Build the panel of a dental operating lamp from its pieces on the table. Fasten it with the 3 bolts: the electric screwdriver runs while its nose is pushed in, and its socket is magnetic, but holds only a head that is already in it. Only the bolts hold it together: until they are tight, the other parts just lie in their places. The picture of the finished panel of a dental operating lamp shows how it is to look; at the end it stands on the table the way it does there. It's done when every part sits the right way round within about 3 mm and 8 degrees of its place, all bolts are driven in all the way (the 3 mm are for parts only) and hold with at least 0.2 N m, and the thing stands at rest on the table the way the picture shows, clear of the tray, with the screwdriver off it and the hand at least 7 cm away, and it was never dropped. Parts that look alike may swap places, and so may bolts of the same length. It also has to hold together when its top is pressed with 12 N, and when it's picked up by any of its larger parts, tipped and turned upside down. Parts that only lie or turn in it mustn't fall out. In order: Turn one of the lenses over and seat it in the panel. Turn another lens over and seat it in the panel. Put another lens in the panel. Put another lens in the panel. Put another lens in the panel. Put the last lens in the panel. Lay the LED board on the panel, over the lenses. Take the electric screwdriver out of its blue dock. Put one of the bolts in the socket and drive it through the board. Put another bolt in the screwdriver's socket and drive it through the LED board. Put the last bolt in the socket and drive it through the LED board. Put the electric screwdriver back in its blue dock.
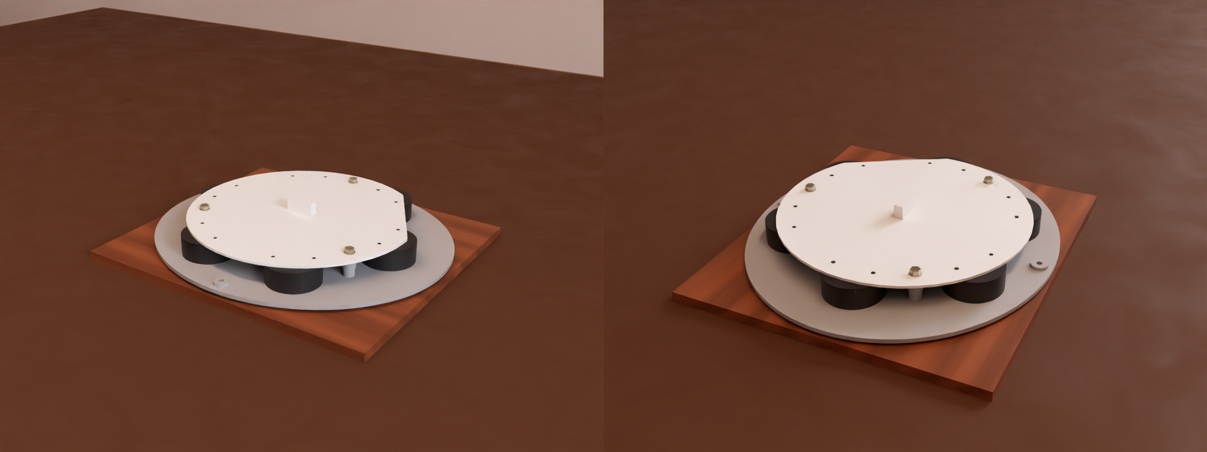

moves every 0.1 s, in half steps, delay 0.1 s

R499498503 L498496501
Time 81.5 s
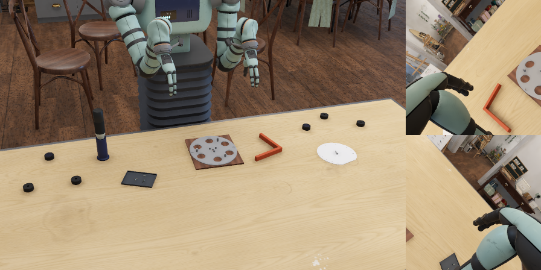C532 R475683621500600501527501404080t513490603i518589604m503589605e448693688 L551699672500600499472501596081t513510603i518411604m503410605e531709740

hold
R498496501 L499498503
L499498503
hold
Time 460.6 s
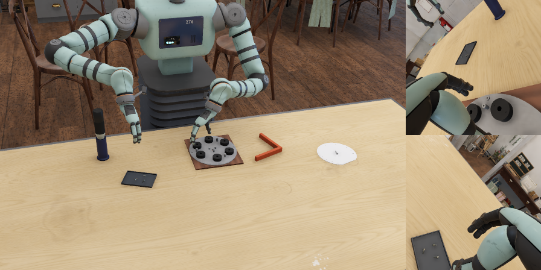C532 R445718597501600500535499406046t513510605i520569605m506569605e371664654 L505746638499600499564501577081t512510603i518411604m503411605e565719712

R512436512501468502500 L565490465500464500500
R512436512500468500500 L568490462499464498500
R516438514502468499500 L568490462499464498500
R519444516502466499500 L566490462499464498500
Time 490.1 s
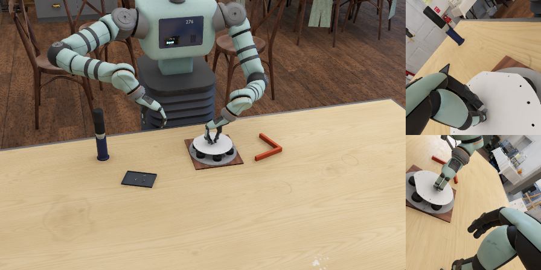C532 R460715611500600500597500476046t513510605i520569605m506569605e374666651 L515749637498600500597502524003t512469604i518453605m503453605e563718707

L501498502
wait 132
L502500503
L502504503499500498500
L500510504498500497500
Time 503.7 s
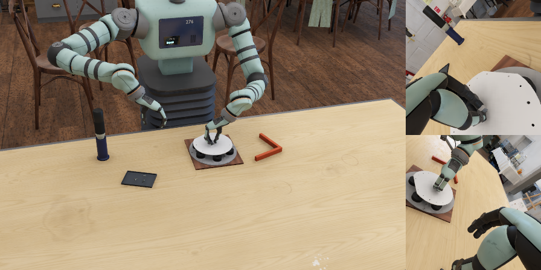C532 R460715611500600500597500476046t513510605i520569605m506569605e374666651 L515749637498600500597502524003t512469604i518453605m503453605e563718707

L500510504
L502506503497498499500
L501504502
L499500503499500498500
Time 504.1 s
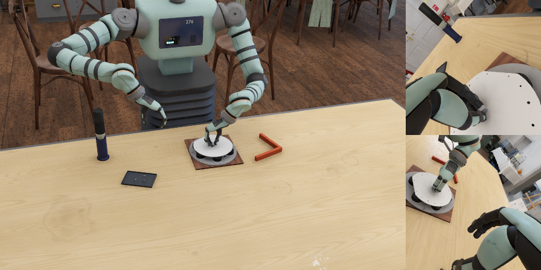C532 R460715611500600500597500476046t513510605i520569605m506569605e374666651 L515752637500600499597501525003t512469604i518453605m503453605e562719708

hold
L501496502
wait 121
L501498502
L501500502498500501500
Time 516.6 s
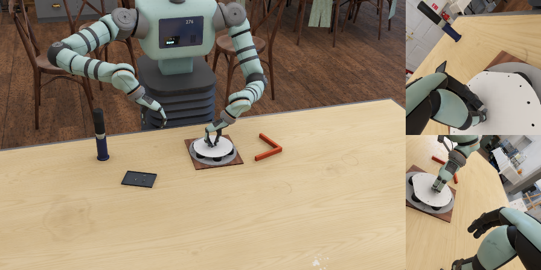C532 R460715611500600500597500476046t513510605i520569605m506569605e374666651 L515752637500600498597500525003t512469604i518453605m503453605e562719708

L501502502t500498499i500501500m500501500
Lt500499500i500501500m500501500
Lt500501500i500499500m500499500
L502498503t500503500i500497500m500497500
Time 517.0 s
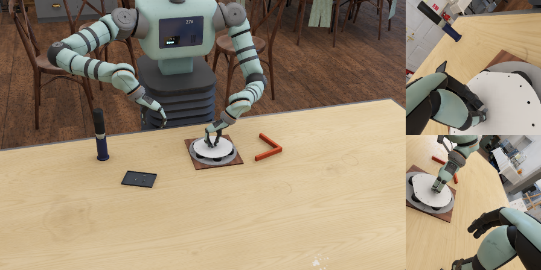C532 R460715611500600500597500476046t513510605i520569605m506569605e374666651 L515752637500600498597501525003t512469604i518453606m503453605e562719709

Lt500502500
L501494502t500504500i500496500m500496500
Li500497500
hold
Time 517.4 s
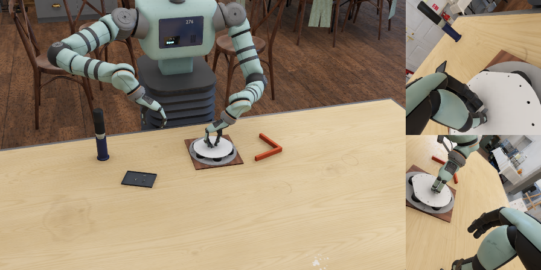C532 R460715611500600500597500476046t513510605i520569605m506569605e374666651 L515752637500600498597501525009t512471604i518450605m503450605e562719709

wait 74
L499498503
L499500503
hold
L501500502
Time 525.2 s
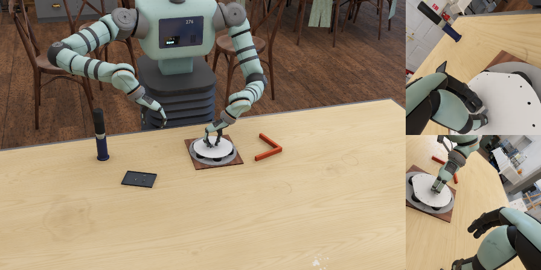C532 R460715611500600500597500476046t513510605i520569605m506569605e374666651 L515752637500600498597501525013t512473604i518448605m503448605e562719709

L501502502
hold
hold
Li500499500
hold
hold
Lt501500500
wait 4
Li501499500
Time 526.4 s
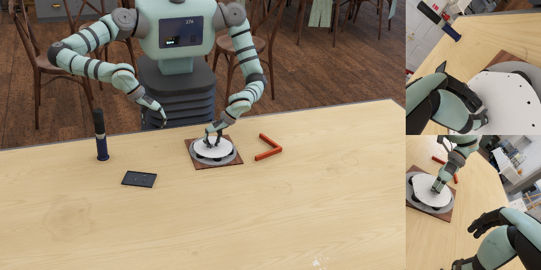C532 R460715611500600500597500476046t513510605i520569605m506569605e374666651 L515753637500600498597501525013t513473604i518448605m503448605e562719709

hold
hold
L502496503
Li499500500
L501494502
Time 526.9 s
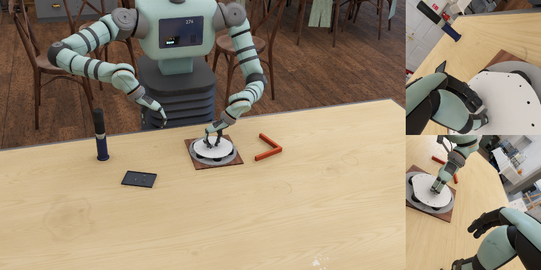C532 R460715611500600500597500476046t513510605i520569605m506569605e374666651 L515753637500600498597501525013t513473604i518448605m503448605e562719709

L499492503
hold
L501496502
hold
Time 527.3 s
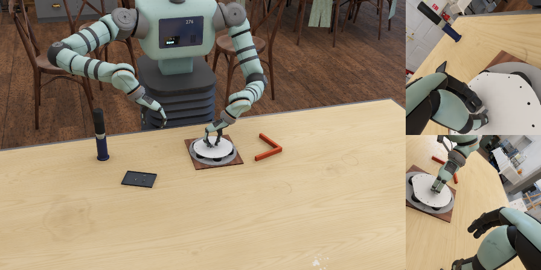C532 R460715611500600500597500476046t513510605i520569605m506569605e374666651 L515752637500600498597501525013t513473604i517448605m503448605e562719709

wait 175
L501496502
L499490503
L499482503
L502472503
L504466502
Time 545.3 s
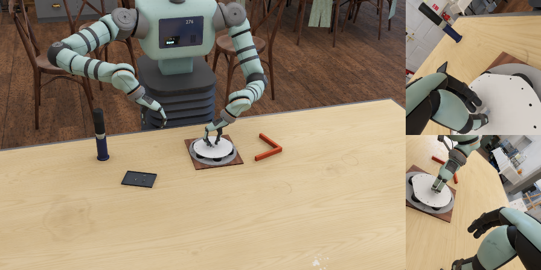C532 R460715611500600500597500476046t513510605i520569605m506569605e374666651 L515751637500600498597501525013t513473604i517448605m503448605e563719708

L503472501
L501482502
L499488503
hold
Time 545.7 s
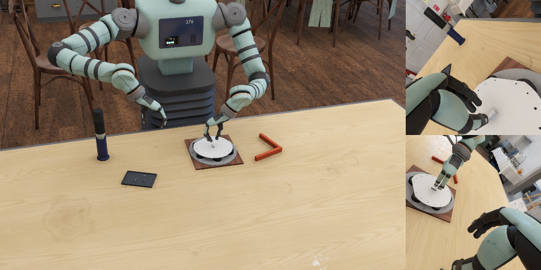C532 R460715611500600500597500476046t513510605i520569605m506569605e374666651 L515745637500600498597501525013t513473604i517448605m503448605e565717707

hold
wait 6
B500499500
B500491500
B501479500
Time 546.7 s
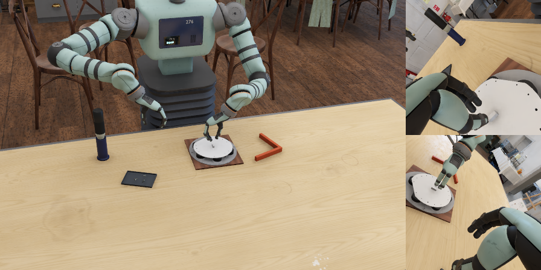C532 R460715611500600500597500476046t513510605i520569605m506569605e374666651 L515745637500600498597501525013t513473604i517448605m503448605e565717707

B501466500
B501454500
B501446500
B501442500
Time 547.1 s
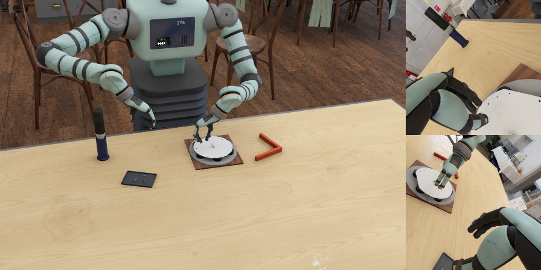C532 R448714607499600500597501475046t513510605i520569605m506569605e360666647 L502745633499600498597501525013t513473604i517448605m503448605e551717702

B500441500
B500444500
B501451500
B501460500
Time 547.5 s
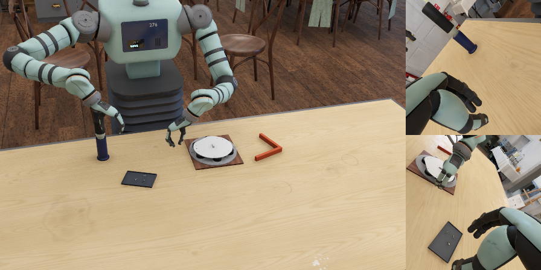C532 R422715599500600500597500476046t513510605i520569605m506569605e336666640 L477745625500600498597500525013t513473604i517448605m503448605e527717695

B500472500
B500487500
hold
hold
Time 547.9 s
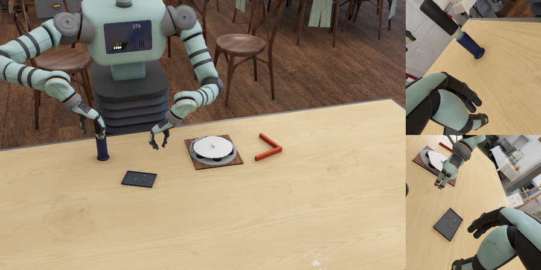C532 R409715595500600500597500476046t513510605i520569605m506569605e324666636 L464745621501600498597500525013t513473604i517448605m503448605e515717692

L504498502
hold
hold
R496498500500500500500
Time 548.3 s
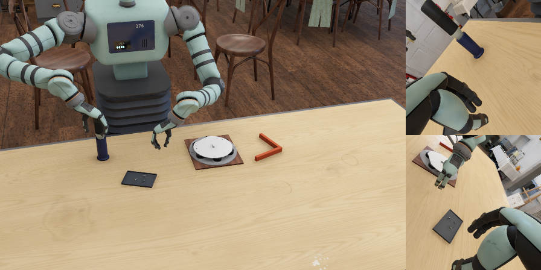C532 R411714596500600500597500476046t513510605i520569605m506569605e324666636 L466745622500600498597501525013t513473604i517448605m503448605e515717692

hold
R505496504
hold
hold
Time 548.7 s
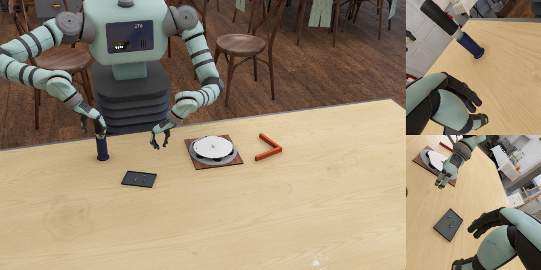C532 R410715596500600500597500476046t513510605i520569605m506569605e324666636 L465745622500600498597501525013t513473604i517448605m503448605e515717692

hold
hold
hold
hold
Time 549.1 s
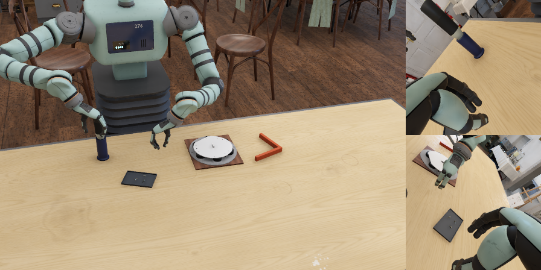C532 R410715596500600500597500476046t513510605i520569605m506569605e324666636 L465745622500600498597501525013t513473604i517448605m503448605e515717692

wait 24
Lt500504501i501495502m500498501
Lt499515502i501483503m501488502
Lt499528501i502471501m501475502
Lt500532498i502470497m502471500
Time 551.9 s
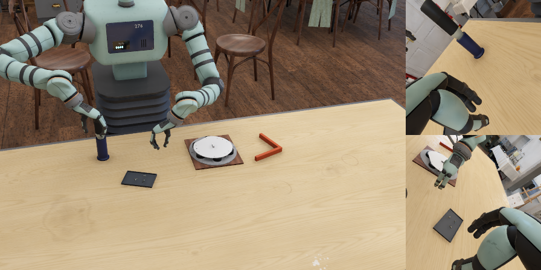C532 R410715596500600500597500476046t513510605i520569605m506569605e324666636 L465745622500600498597501525022t513477605i518442607m503445606e515717692

Lt501525497i501479496m502473498
hold
hold
hold
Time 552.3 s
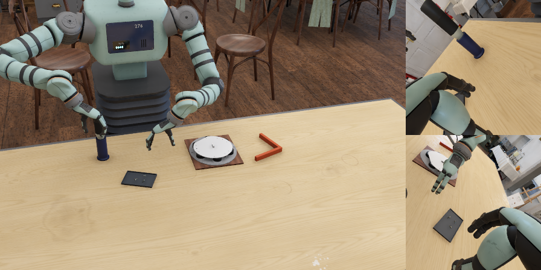C532 R410715596500600500597500476046t513510605i520569605m506569605e324666636 L465745622500600498597501525081t513509604i520414605m505413606e515717692

hold
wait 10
R498494501500502500500 L501494502
R493488497500504500500 L501484502
R488480491500508500500 L501472502
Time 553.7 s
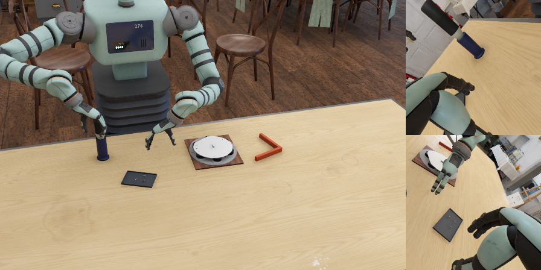C532 R410714595500600500597500475046t513510605i520569605m506569605e323666636 L465744622500600498597501525081t513511603i520413605m506410605e515717692

R478466483500516500500 L499458503501500502500
R468454475500522500500 L495450503505496504500
R462446472500526500500 L491446501511492510500
R459444471500526500500 L490446499517490513500t500499501i501499500m500501500
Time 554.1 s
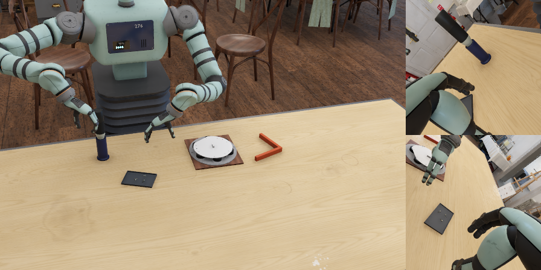C532 R404706590500600501592500462046t513510605i520569605m506569605e321661638 L464735622498600500596502527081t513511603i520413605m506410605e518713689

R462446472500524500500 L487450498521488515500
R469454477500522500500 L485452498523484519500t500498501i501500500m500502500e496486479
R476468484501516502500 L485454498524484520500i500501500
R486480492500508500500 L485454498524484520500t500498501m499500500
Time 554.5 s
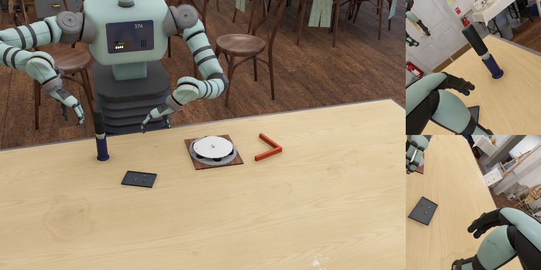C532 R396697584500600501584500446046t513510605i520569605m506569605e318654641 L461725621484597516592509538081t513509604i520412605m506412605e519709684

L483454499524484520500m500501500
L483456499524484520500i500501500m500502500
L485454498524482520500
L483456499524482520500
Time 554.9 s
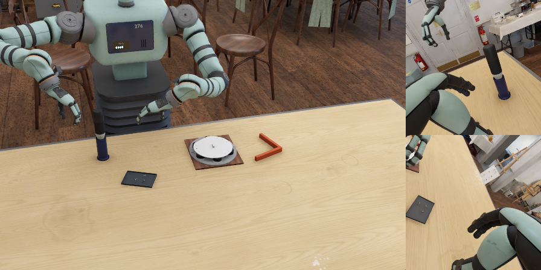C532 R394695583500600501583500444046t513510605i520569605m506569605e317653642 L456715621467589531585514552081t513508604i520414605m505413605e519705680

L477466500523484521500
L468478498523484521500t500499500
L462488495524484520500
L458496497524484520500
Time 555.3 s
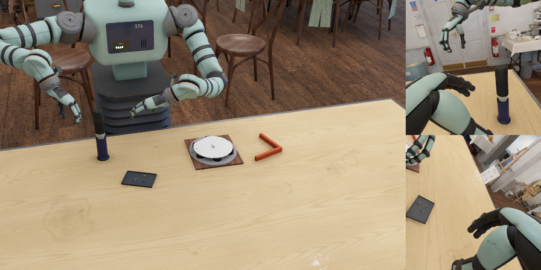C532 R394695583500600501583500444046t513510605i520569605m506569605e317653642 L449708620449576541575515565080t513507604i520414605m505414605e518705679

L457500499524484520500e464526506
L458506500523482519500
L461514501523482519500
L466522502524484520500
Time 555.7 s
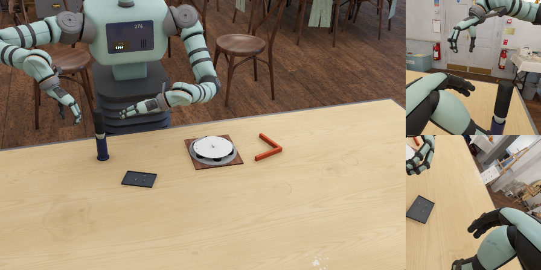C532 R394695583500600501583500444046t513510605i520569605m506569605e317653642 L439709620434559546564512576080t513507604i520414605m505414605e511710680

L471532502524484520500
L471538502523482519500e478526525
L472540503523482519500e489520523
L474540504522484520500e490518522
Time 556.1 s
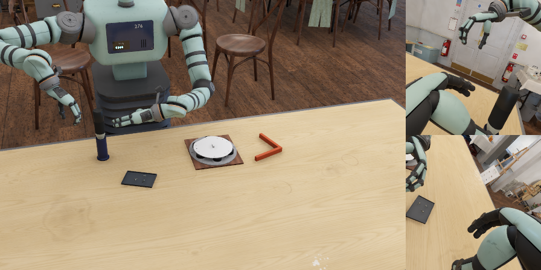C532 R394695583500600501583500444046t513510605i520569605m506569605e317653641 L431716619420539546552506585080t513507604i520414605m505414605e505716685

L474540507522484520500e488518522
R501496502 L469536507520486518500e487514520
L462528511516488514500e487510513
L463520513510492508500
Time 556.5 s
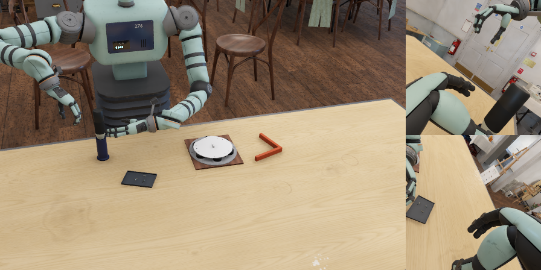C532 R394695583500600501583500444046t513510605i520569605m506569605e317652641 L423725621411518541541497591080t513507604i520414605m505414605e502721690

L471512513e494504501
L481506512
L493500507500500500500
hold
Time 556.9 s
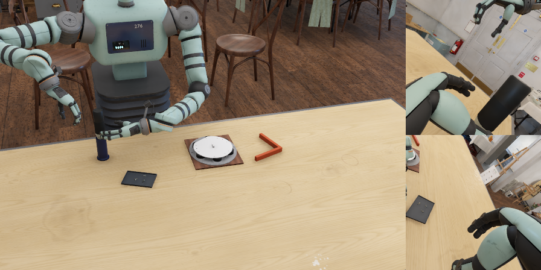C532 R394695583500600501583500444046t513510605i520569605m506569605e317653641 L418728622410516540540496592080t513507604i520414605m505414605e501721691

hold
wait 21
L494500506
L483502511t499498500i500503500m500502499
L467502516t500496501i500503501m500501500
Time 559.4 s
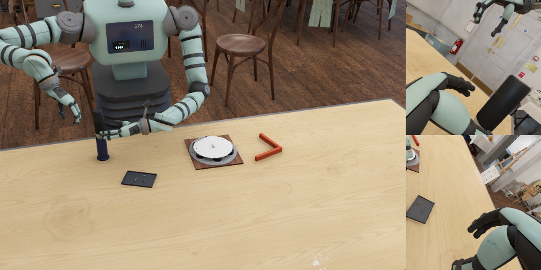C532 R394695583500600501583500444046t513510605i520569605m506569605e317653641 L417728623410516540540496592080t513507604i520414605m505414605e500722691

L456502520501498502500t500490501i500505501m500504500
L452504525t500484502i499508502m500507501
L455506526500500500500t500485501i499508501
L462504521t500485500i499508500m500507500
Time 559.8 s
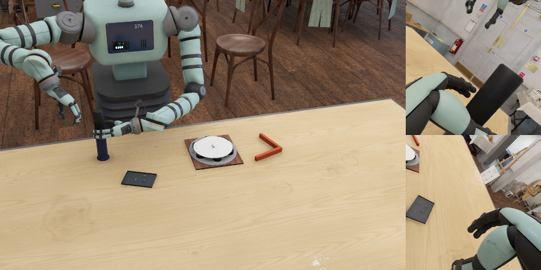C532 R394695583500600501583500444046t513510605i520569605m506569605e317653641 L407729627409515539539496592062t513495606i520421607m505420606e494724693

L472502515t500488499i500507500m500506500
L483500511t500490498i500506499m500507499
L493498507t500512499i501497499m500500499
Lm500498500
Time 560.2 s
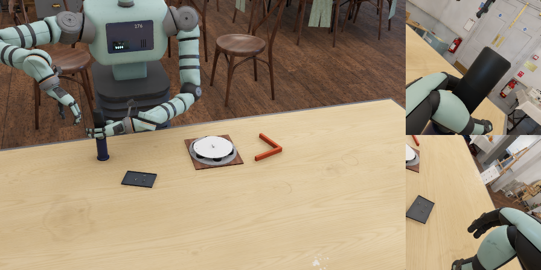C532 R394695583500600501583500444046t513510605i520569605m506569605e317653641 L401731629409515540539496592042t513482605i519429606m505426606e492724694

hold
Lt500497499i500502499m500504500
Lt500497500i500504500m500505500
Lt500496500i500505500m500505500
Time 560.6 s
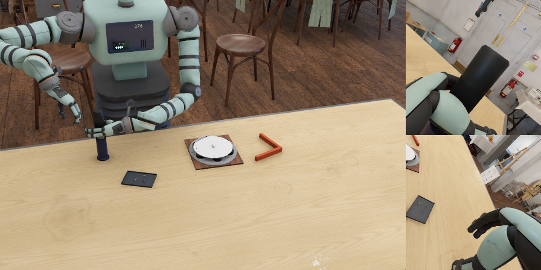C532 R394695583500600501583500444046t513510605i520569605m506569605e317653641 L401731630409515540539496592057t513494605i520426605m505425605e492724694

Lt500495500i500506500m500505500
Lt500496500m500505500
Li500505500m500505500
Lt500496500i500505500m500505500
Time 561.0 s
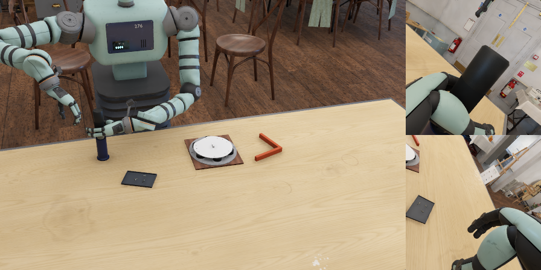C532 R394695583500600501583500444046t513510605i520569605m506569605e317653641 L401731630409515540539496592043t513488605i520433605m505432605e492724694

Li500505500m500505500
Lt500496500i500505500m500505500
Lt500496500i500505500m500505500
Lt499496500i500505500m500505500
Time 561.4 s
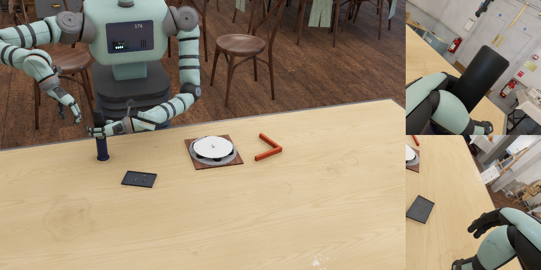C532 R394695583500600501583500444046t513510605i520569605m506569605e317653641 L401731630409515540539496592034t513485605i520438605m505438605e492724694

Lt499495500i500505500m500505500
Lt500495500i500505500m500505500
Lt500495500i500505500m500505500
Lt500495500i500499500m500505500
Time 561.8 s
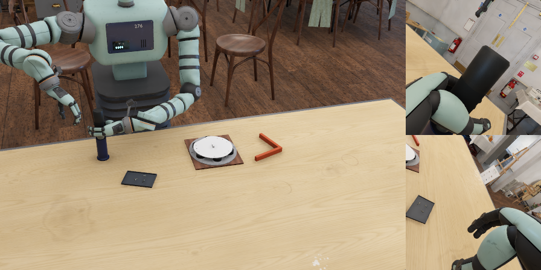C532 R394695583500600501583500444046t513510605i520569605m506569605e317653641 L401731630409515540539496592023t513480605i520444605m505444605e492724694

Lt500495500i500498500m500505500
Lt500494500m500505500
Lt500494500m500505500
Lt500494500m500505500
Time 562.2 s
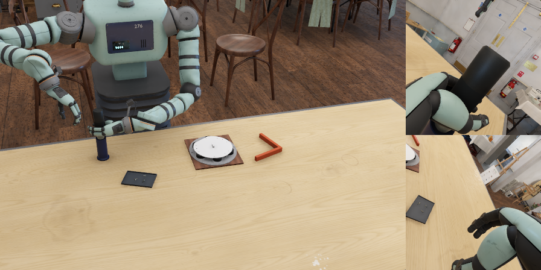C532 R394695583500600501583500444046t513510605i520569605m506569605e317653641 L401731630410515540539496592015t513474605i520443605m505450605e492724694

Lt500494500m500505500
Lt500498500m500505500
Lt500493497i500504499m500502498
Lt501486494i499508498m500504496
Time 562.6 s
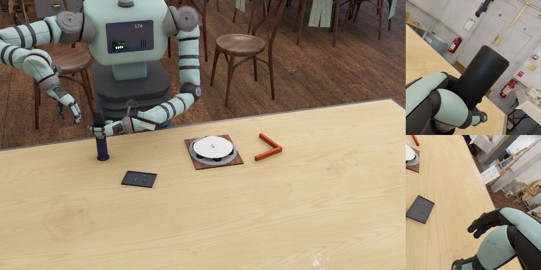C532 R394695583500600501583500444046t513510605i520569605m506569605e317653641 L401731630409515540539496592008t513470605i520443605m505455606e492724694

Lt502481491i499510497m499506495
Lt502485494
Lt501488495
Lt500490496
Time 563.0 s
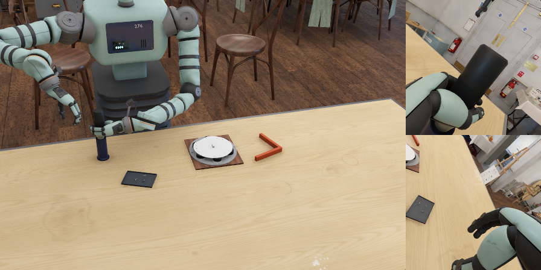C532 R394695583500600501583500444046t513510605i520569605m506569605e317653641 L401731630409515539539496592000t514463602i520449603m504458602e492724694

Lm500504499
hold
hold
Li499503500
hold
hold
Lt500489496i500505499
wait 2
Lm500503499
hold
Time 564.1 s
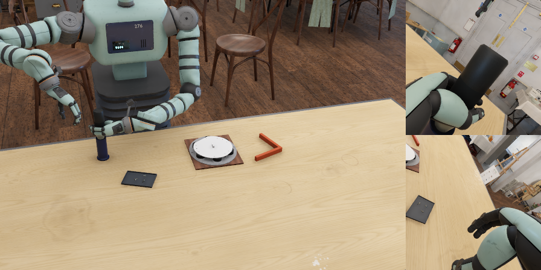C532 R394695583500600501583500444046t513510605i520569605m506569605e317653641 L401731630409515539539496592000t513463602i520449604m504458603e492724694

Lt500488495
hold
hold
hold
Lt499489496
hold
hold
hold
hold
hold
hold
hold
hold
hold
hold
Li499505498
hold
hold
hold
Li500503500
hold
hold
Li499504499
hold
hold
hold
hold
hold
hold
hold
hold
hold
hold
Lt499489496
hold
hold
hold
hold
hold
hold
Lm500503499
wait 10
Lt499489496
hold
hold
hold
hold
hold
hold
hold
hold
hold
Lt498489496
hold
hold
hold
hold
hold
hold
Lt499489495m500503498
hold
hold
Li500505499
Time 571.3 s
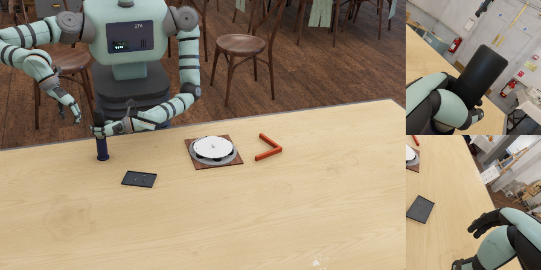C532 R394695583500600501583500444046t513510605i520569605m506569605e317653641 L401730630409516539539496592000t512464602i519449603m505458603e492724694

Lt499490497
hold
Li499504499
Lt499489496
Lt499488495m500502499
